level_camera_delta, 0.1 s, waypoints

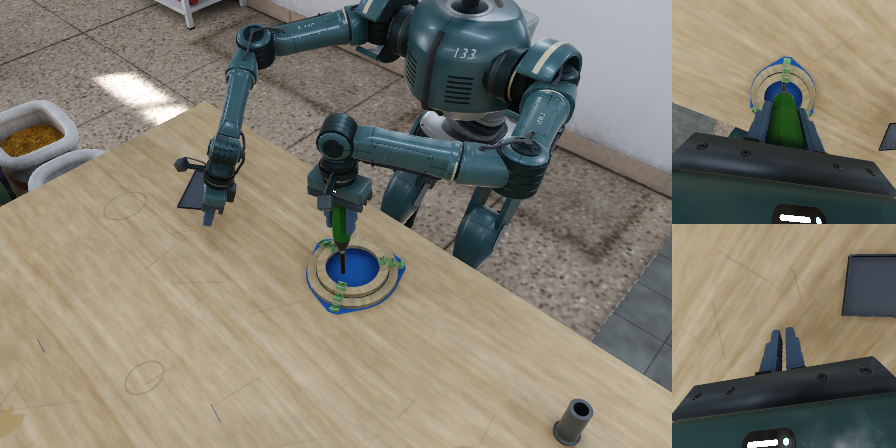R -334 927 932, -35 93 -4, -9 1 100, 7. L -15 770 752, 0 100 0, -87 0 49, 33. Base. Camera 1759, -2 72 70, 100 3 0

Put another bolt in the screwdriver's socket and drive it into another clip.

R471503548498561488501 L500499500500500501467 B500500500
